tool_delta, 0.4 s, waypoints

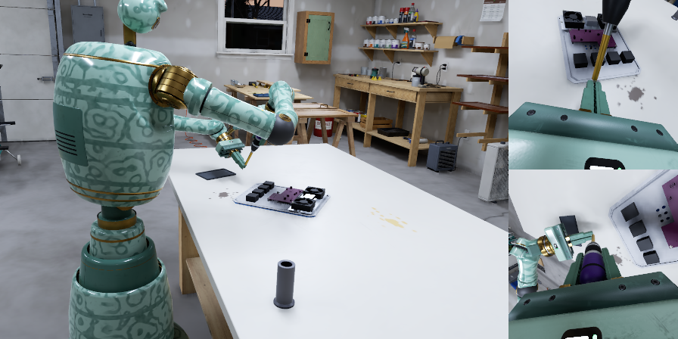R 31 352 1607, -35 86 36, 60 50 -62, 32. L -29 474 1666, 57 57 -59, -72 0 -70, 2. Base. Camera 557, 1 28 96, 100 -4 0

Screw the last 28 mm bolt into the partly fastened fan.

R499500499500500500468 L504500500500502500499 B500500500
